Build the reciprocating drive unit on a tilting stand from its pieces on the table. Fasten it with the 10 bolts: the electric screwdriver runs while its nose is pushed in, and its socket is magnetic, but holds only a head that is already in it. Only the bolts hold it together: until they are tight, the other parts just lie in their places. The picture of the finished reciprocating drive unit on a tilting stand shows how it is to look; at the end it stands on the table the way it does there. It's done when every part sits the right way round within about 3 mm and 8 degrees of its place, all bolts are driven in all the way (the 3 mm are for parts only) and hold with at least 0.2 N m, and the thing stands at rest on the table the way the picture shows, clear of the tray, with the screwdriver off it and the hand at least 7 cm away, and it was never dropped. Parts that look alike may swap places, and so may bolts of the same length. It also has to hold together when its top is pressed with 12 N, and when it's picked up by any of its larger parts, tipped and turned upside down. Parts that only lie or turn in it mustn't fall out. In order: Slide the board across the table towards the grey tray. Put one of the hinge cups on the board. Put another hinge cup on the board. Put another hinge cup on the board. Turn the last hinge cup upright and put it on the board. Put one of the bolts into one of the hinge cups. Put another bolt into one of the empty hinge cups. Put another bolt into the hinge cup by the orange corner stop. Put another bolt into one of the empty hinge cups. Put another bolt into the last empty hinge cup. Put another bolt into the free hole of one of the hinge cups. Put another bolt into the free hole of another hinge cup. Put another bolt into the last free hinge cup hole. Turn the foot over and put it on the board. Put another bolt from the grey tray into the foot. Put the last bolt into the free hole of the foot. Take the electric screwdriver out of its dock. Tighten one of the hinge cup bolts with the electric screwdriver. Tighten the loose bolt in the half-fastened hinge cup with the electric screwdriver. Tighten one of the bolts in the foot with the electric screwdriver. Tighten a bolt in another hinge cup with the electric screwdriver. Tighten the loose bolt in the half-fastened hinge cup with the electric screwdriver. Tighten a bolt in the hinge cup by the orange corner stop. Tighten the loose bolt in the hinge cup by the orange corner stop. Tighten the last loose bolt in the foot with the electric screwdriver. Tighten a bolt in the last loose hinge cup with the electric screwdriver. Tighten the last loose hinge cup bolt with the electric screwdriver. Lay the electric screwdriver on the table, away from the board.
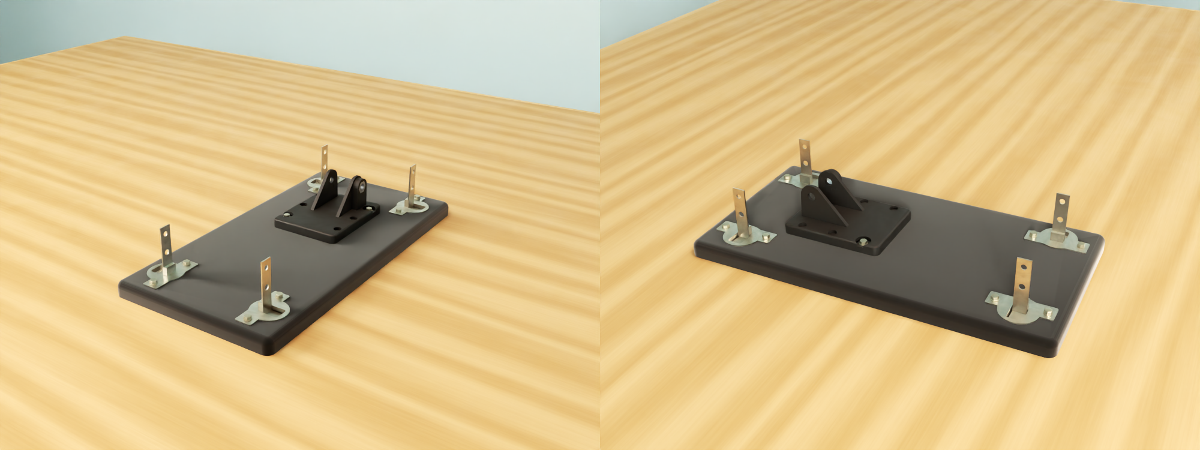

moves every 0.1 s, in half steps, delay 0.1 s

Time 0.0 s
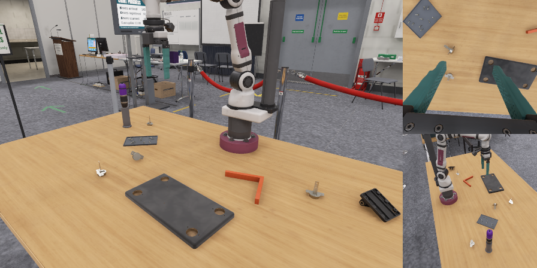C522 R460536471499600500580501441080

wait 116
R501500496
R501500492
R500514484
R502538476
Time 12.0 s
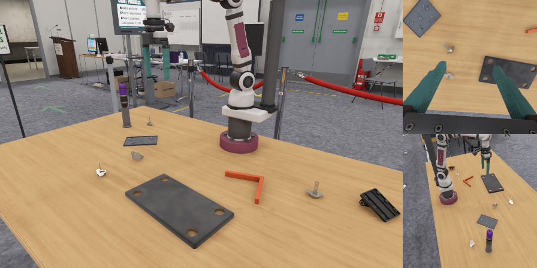C522 R460536470499600500580501441080

R505560468500502500460
R507574463500504500460
R506584456500504500460
R504588456
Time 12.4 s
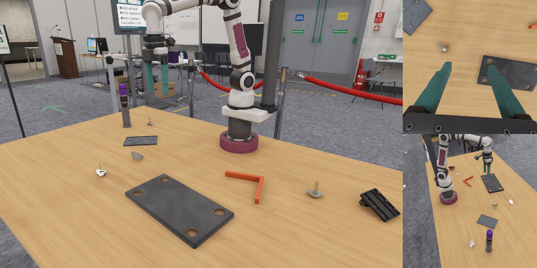C522 R462550463499600501579501439055

R502590456498504502500
R500590456
R500590456498504502500
R501590454498504500500
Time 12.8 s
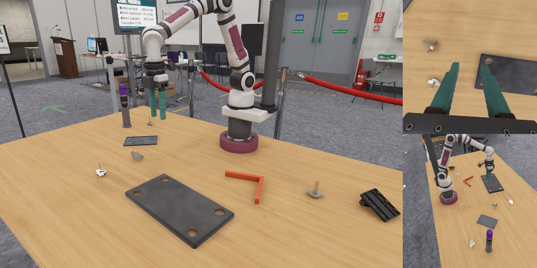C522 R462570453499600502578502437036

R503592454498504500500
R502592456498504502500
R502592458498504502500
R504590460498504502500
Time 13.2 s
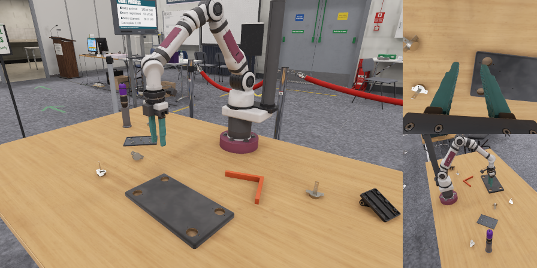C522 R462590444499600502576502435036

R503584464
R500572470
R501558480
R501542490
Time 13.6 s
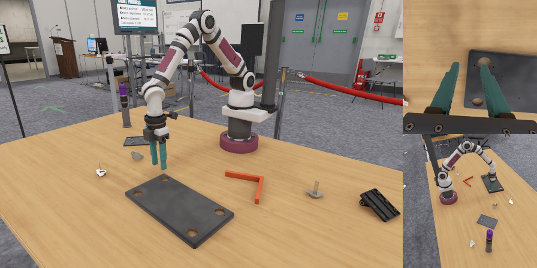C522 R463607437499600502575502434036

R501526496
R500510498
hold
hold
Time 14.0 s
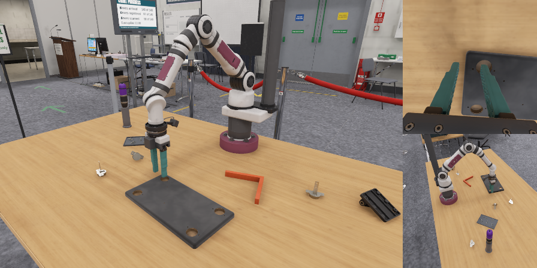C522 R463612436499600501575502434036

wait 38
R500502500
R500508498
R503516496
R502518498
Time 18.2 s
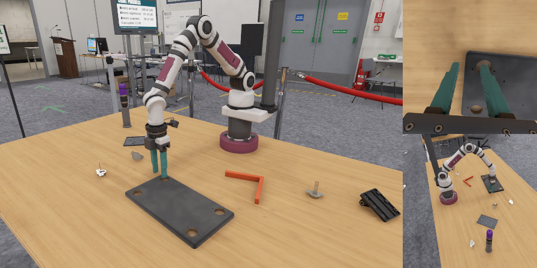C522 R463613436499600501575502434036

R500516498500502500464
hold
R500504500
hold
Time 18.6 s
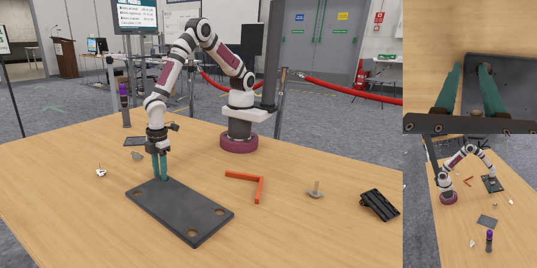C522 R464615435499600501574502433023

hold
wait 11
R493500507500498500500
R484500514500496500500
R474502525500494500500
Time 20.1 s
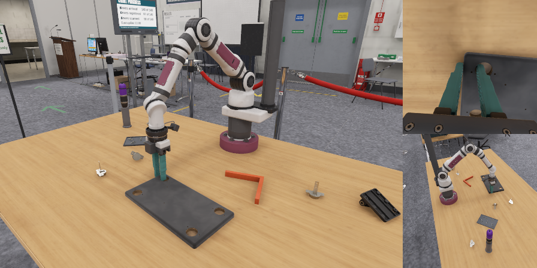C522 R463615436499600501575502434023

R465502533500492500500
R458502540500488500500
R453502544500488500500
R453502544500488502500
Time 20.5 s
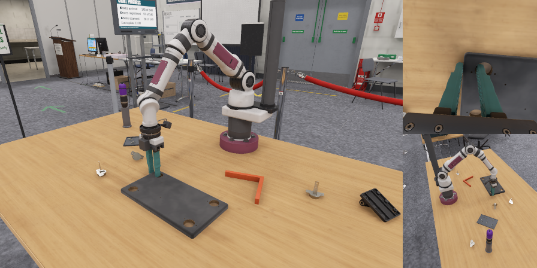C522 R456615442499600500580501439022

R455502542500490502500
R460502537500490502500
R465504529502492502500
R472504522500494502500
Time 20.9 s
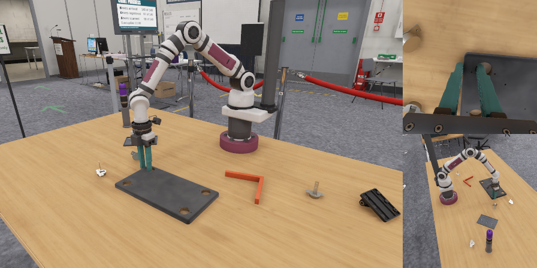C522 R447615451499600500584501446023

R481502517500496502500
R489502508
hold
hold
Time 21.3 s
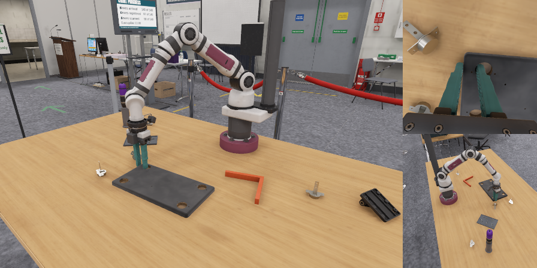C522 R444615454499600500586500449023

hold
hold
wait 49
R500502500500500500514
R500502500500500500513
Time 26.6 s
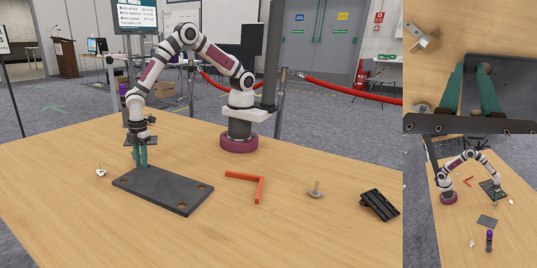C522 R443615454499600500586501449023

hold
hold
R500496500
R500478500
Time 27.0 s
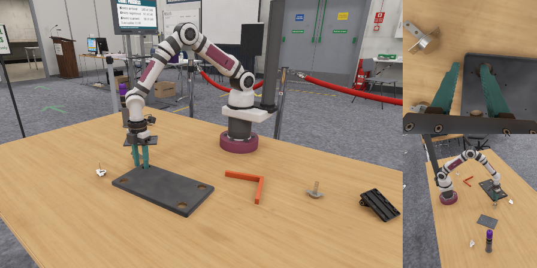C522 R443616454499600500586501449036

R499458506
R497448520502498500500
R494446540502494498478
R490452567502488498500
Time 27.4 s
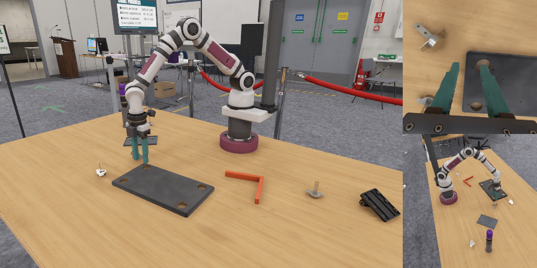C522 R443608456498600500587502450036

R489460587502484498500
R489470600504478499500
R489482603506472501500
R486492607506470501500
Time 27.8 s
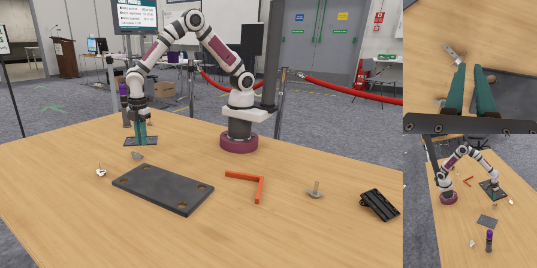C522 R441599473499600501592501460014

R484498609506470499500
R484500609506470499500
R486502611506470499500
R486502611506470501500
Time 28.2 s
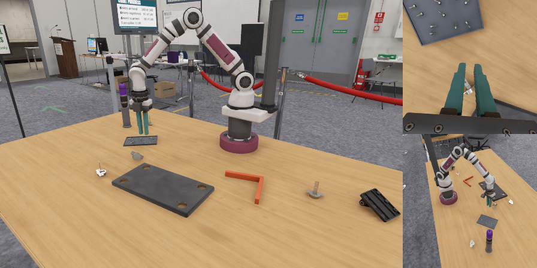C522 R438598496498600503598502482014

R484502609506470501500
R484502609506470501500
R486502609506470499500
R486502609506470499500
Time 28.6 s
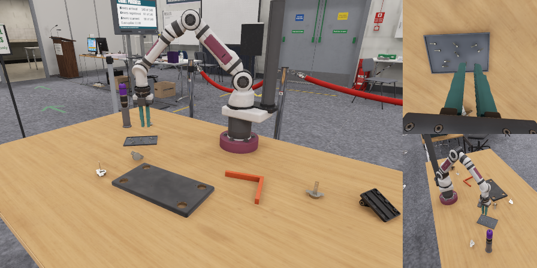C522 R435598519497600504600502504014

R484500609506470501500
R482500611506470501500
R481498613506470501500
R484502611506472501500
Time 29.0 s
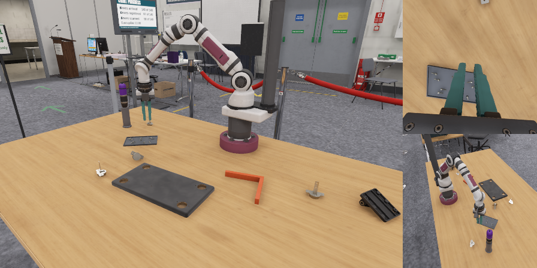C522 R432598542497600506597502526014

R486504607506476501500
R486508595504484501500
R489512577504490501500
R492520551
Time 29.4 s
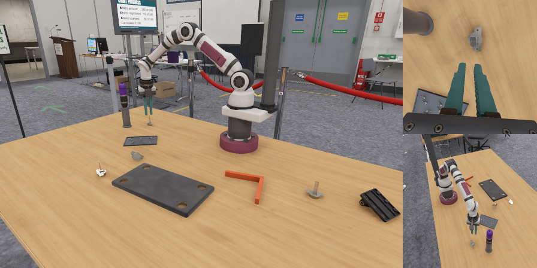C522 R429599564496600507591501542014

R496524530
R498516514
hold
hold
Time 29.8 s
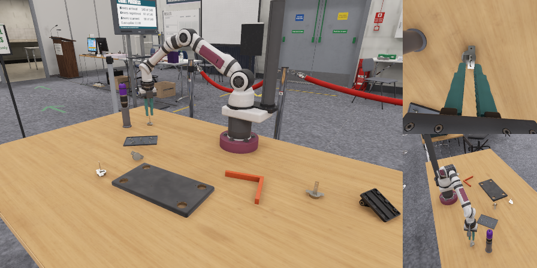C522 R428603572495600508590501544014

R498500500
hold
hold
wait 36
R499500504500496500500
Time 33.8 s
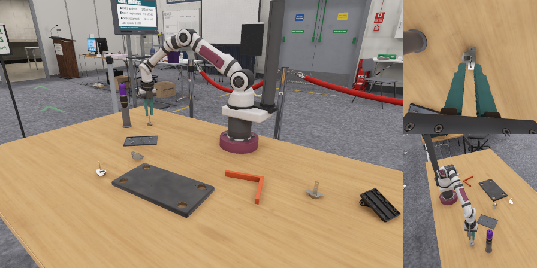C522 R428603572495600509590501544014

R499502508500490500500
R497508508500490500500
R497518506500494500500
R500526502
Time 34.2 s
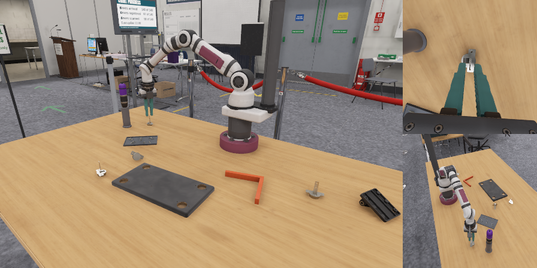C522 R427604573495600508587501549014

R500526500
R500520500500500502486
hold
R500502500
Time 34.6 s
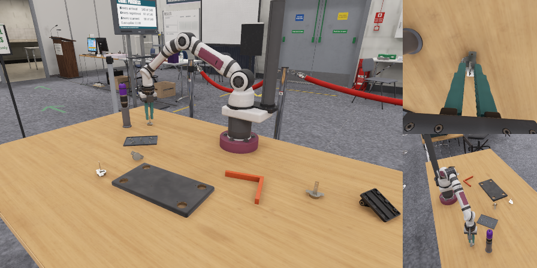C522 R427609573494600508587501549013

R500500500
hold
hold
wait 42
R500492498
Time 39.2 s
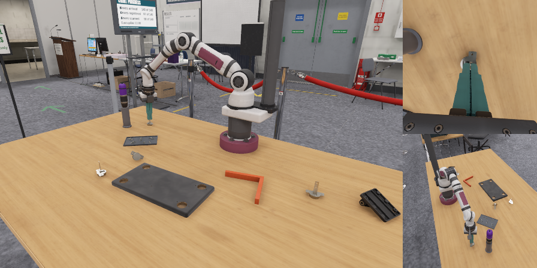C522 R427609573494599508587501549000

R503474496
R502458488
R500448472500498500500
R504450448500496500500
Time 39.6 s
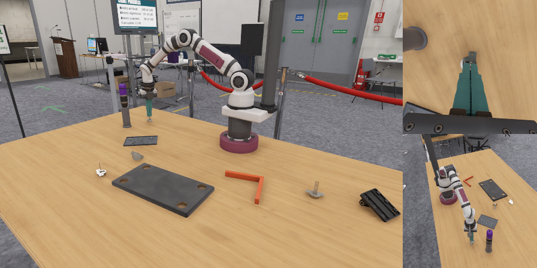C522 R428603571494599508587502549000

R507460422498494500500
R508474404496492501500
R506484394496490501500
R504490387495488503500
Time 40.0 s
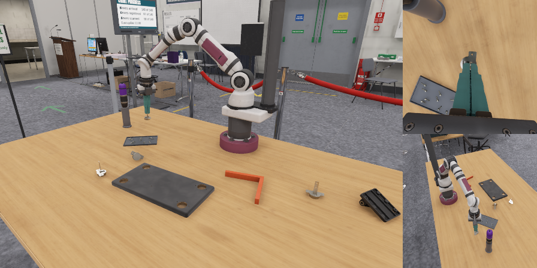C522 R429595554492599507584503554000

R508496388493488503500
R510498388493486503500
R509498386493486503500
R507500386495486503500
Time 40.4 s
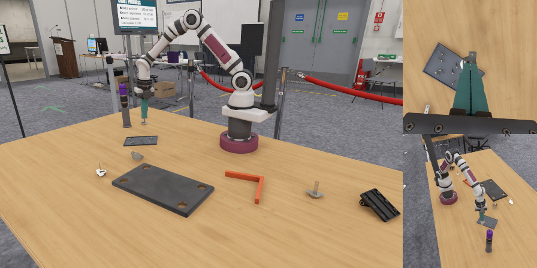C522 R431594530488599504579507561000

R509502386493486503500
R508500388493486503500
R506500388493488503500
R506502388493488503500
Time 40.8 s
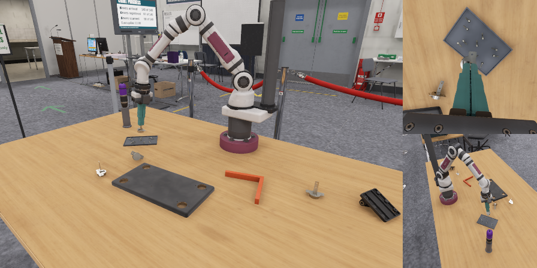C522 R432594506485599500572510569000

R507504386493486503500
R506502388493486503500
R506500388493486503500
R504498387493486503500
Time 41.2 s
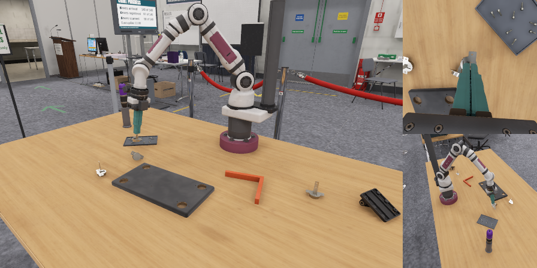C522 R434594483483599496565514575000

R504498387493486503500
R506498388493486505500
R504500387493486505500
R502502387493488503500
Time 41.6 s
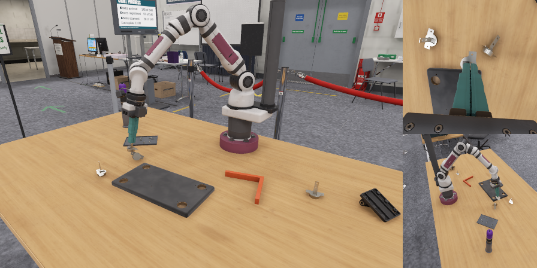C522 R435594459481598491557518580000

R504506389495488503500
R505514398495490503500
R507526412
R506534434496496501500
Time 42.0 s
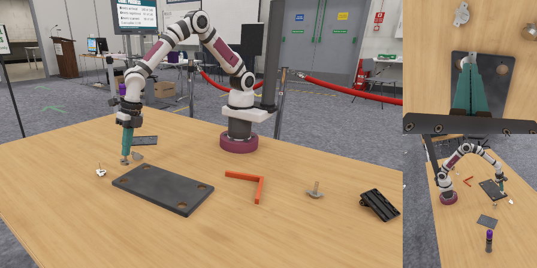C522 R436596437480597488550520584000

R501540464
R498536484
R499522494
R500506498
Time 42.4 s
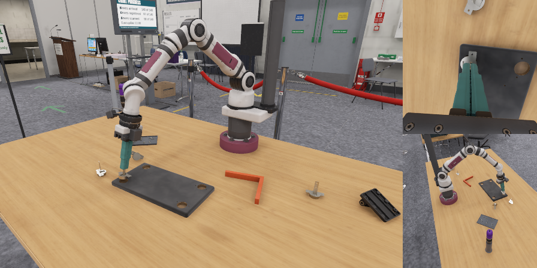C522 R437604430480597487549521584000

hold
hold
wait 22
R498506500
R498510500
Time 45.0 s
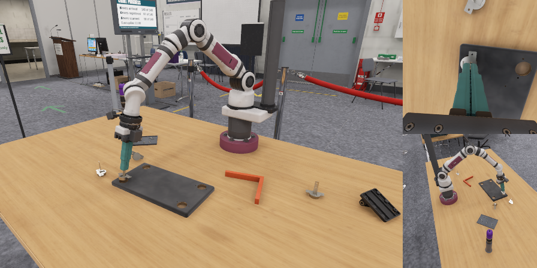C522 R437604430480597487549522584000

R498510500
R500506500
hold
R502502502502500500500
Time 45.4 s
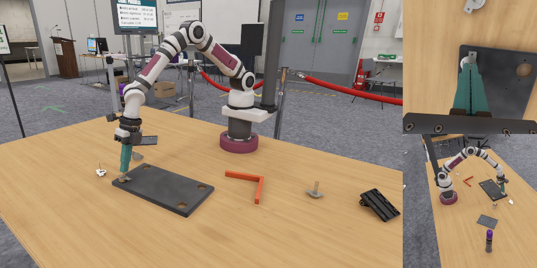C522 R436606430480597487549522584000

R502502502506500499500
R500502500509500495500
R498502498511500494500
R499504496513500492500
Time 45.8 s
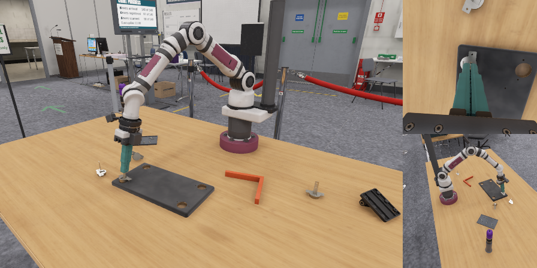C522 R437606430481598490549518585000

R499504496513500492500
R499504496513500492500
R497506495513500492500
R497508495511500494500
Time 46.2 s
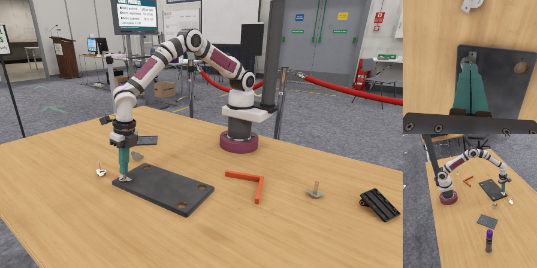C522 R436607429487599501550506586000

R498506498
R500506500500500502500
hold
hold
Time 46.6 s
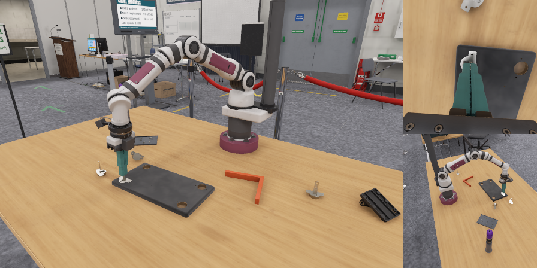C522 R436608429490599506550500587000

hold
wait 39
R500504500498500500514
hold
hold
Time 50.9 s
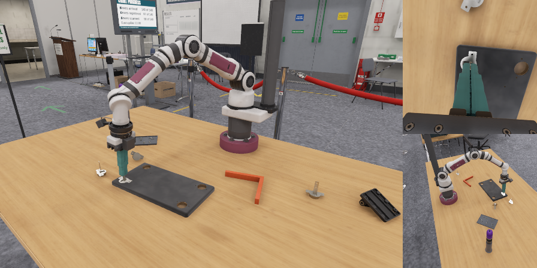C522 R436608429490599504550501586005

hold
hold
R500490500
R498474498
R498464498
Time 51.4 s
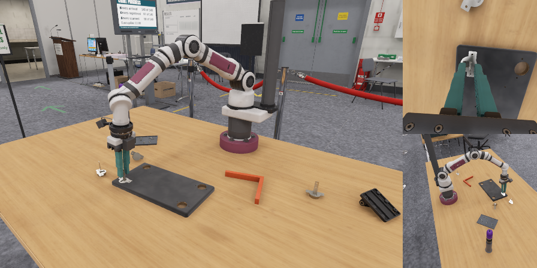C522 R436608429490599504550501586014

R498460500500502502500
R489466508500506502500
R473474516500510500500
R456484526502518498500
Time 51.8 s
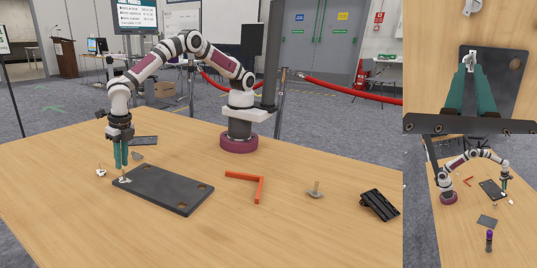C522 R435600429489599504552502585014

R440494536502528498500
R431500540500532498500
R429502540500534500500
R436508537500530500500
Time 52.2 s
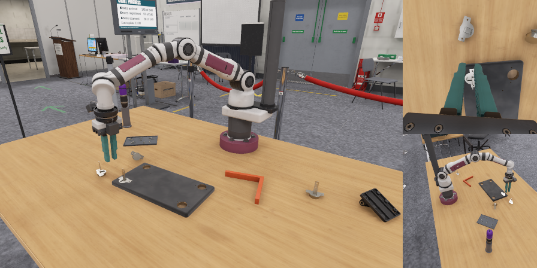C522 R423598436492599507567500575014

R445516532498524502500
R461522520498516502500
R478524509500508502500
R492518503
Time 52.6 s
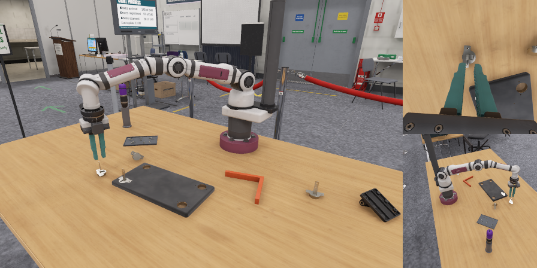C522 R411601443494600507579501561014

hold
hold
hold
R500500500
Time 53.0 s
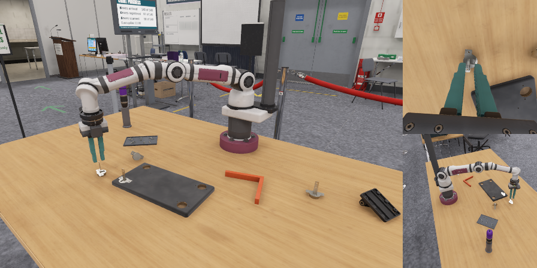C522 R410603443493600507580501560014

hold
hold
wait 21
R500502500
R500512498
